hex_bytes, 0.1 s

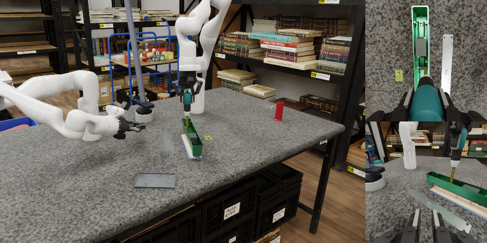R -182 495 1187, 59 32 74, 78 0 -62, 17. L 24 402 1287, 1 100 0, -99 1 -14, 37. Camera 628, 0 37 93, 100 -1 0

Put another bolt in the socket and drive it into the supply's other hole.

800800800800800800CC780080080C800800800AF1
